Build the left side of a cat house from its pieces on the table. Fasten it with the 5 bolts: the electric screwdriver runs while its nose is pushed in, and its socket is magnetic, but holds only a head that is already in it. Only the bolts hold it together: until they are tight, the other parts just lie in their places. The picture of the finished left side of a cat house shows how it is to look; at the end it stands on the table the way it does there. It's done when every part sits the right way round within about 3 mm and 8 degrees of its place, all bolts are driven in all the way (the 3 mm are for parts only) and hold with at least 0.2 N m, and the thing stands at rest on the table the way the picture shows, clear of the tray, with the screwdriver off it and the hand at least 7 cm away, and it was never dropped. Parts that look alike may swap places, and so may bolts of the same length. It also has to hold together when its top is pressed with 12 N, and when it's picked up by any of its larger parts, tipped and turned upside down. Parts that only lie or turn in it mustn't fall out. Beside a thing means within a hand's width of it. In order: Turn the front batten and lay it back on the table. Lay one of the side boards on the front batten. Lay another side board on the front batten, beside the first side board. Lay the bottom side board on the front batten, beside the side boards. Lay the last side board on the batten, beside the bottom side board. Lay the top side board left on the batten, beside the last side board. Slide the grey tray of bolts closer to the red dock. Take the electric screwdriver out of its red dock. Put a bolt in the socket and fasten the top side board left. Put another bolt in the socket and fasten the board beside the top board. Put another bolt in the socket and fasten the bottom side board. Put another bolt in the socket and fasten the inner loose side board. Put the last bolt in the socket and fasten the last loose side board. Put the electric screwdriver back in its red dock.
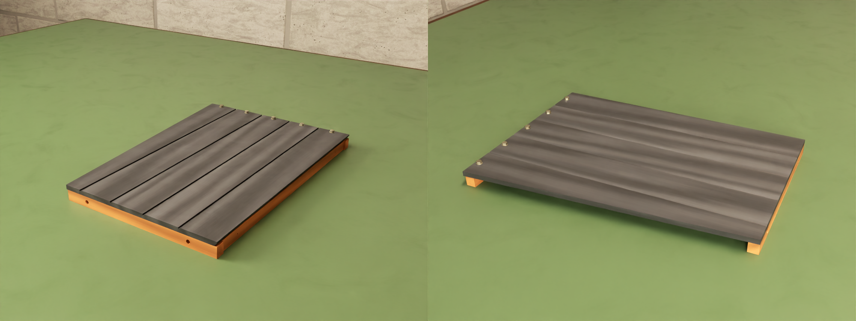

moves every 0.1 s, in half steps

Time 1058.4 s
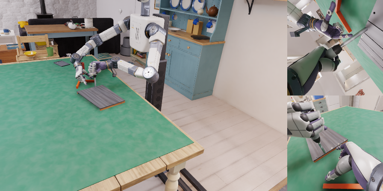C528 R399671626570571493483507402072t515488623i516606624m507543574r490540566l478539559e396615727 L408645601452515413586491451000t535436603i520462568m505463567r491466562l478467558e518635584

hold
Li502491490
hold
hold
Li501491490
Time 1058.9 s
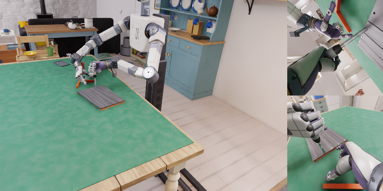C528 R399671626570571493483507402072t515488623i516606624m507543574r490540566l478539559e396615727 L408645601452515413587491451000t535436603i520462567m506463567r491466562l478467558e518635585

hold
Lm500492489
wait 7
Lm499492489
hold
hold
Ll500491490
Li500491490
hold
hold
Li501491490m500492490
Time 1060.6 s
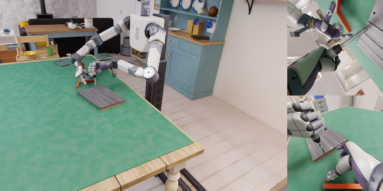C528 R399671626570571493483507402072t515488623i516606624m507543574r490540566l478539559e396615727 L408645601452515413586491451000t535436603i520462567m505463567r491466562l478467558e518635584

hold
hold
Lm501492489
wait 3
R509502493500504500500e497494503 L500508500
R524502484500508500500 L500504500m500492489
R545504471500514500500 L502502501
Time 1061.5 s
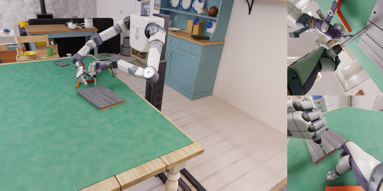C528 R402671624569571490480507402072t515488623i516606624m507543574r490540566l478539559e395614727 L408645601452515413586490451000t535436603i520462567m506463567r491466562l478467558e518634584

R562504461501518498500 L502500501
R562510461501518498500
R547514470500514500500 Lr499492493
R527520483
R509522493
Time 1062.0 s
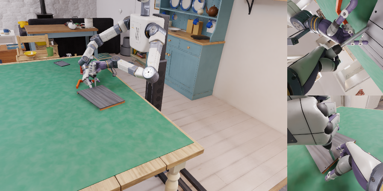C528 R413675617568571483469507405072t515488623i516606624m507543574r490540566l478539559e396616726 L408644601452515413587491451000t535436603i520462567m506463567r491466562l478467558e518634584

R501520498498502499500
R500516500
R502514501i498500500
Ri497499500
Li502491490
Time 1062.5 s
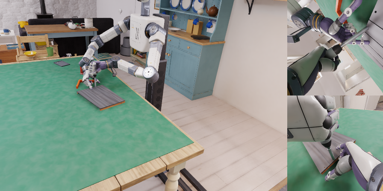C528 R413676616568571480468504405071t515488623i518606624m507543574r490540566l478539559e398618727 L408644601452514413586491451000t535436603i520462567m506463567r491466562l478467558e518634584

Ri496499500
R502512501i495500500
hold
Ri495500499 Li501491490m499492489
Ri494500499
Ri494500499 Lr499492494
Ri494500499 L500502500
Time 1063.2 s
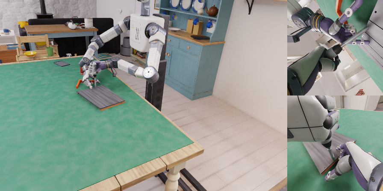C528 R413676616568571480468504405071t515488623i517605624m507543574r490540566l478539559e398618727 L408644601452514413587491451000t535436603i520462567m505463567r491466562l478467558e518634584

Ri494501499 L500498500
Ri494501499 L498492499
L498486499
Ri493501499 L498480499m500492489l499492489
L501484498
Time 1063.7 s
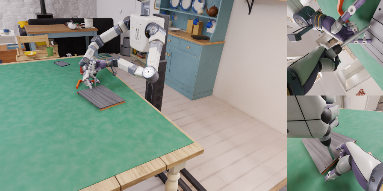C528 R413676616568571480468503405071t515488623i516606624m507543574r490540566l478539559e398618727 L408642601452514413587490451000t535436603i520462567m505463567r491466562l478467558e518634584

Ri493500499 L499488497i500491490
R499514502507500499500
hold
Lm500492489
hold
Ll500491490
Li501491491
hold
Ri493499499
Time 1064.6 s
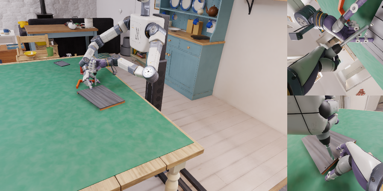C528 R414676616568571480468504405072t515488623i515606624m507543574r490540566l478539559e398618727 L408640601452514413586490451000t535436603i520462567m506462566r491466561l478467558e518634584

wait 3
Lr498492494l500492490
Lm500492490
hold
hold
Ll500493490
hold
Ri494498500
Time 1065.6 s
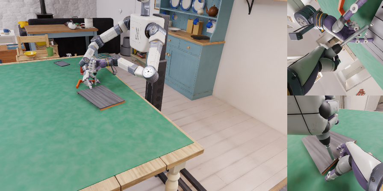C528 R414676616568571480468503405072t515488623i515606623m507543574r490540566l478539559e398618727 L408640601452514413586490451000t535436603i520462567m506462566r490466561l478467558e518634584

Lm499491490
hold
Li500491491
hold
hold
Ll500493491
Lr499492495
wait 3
Lm499491491
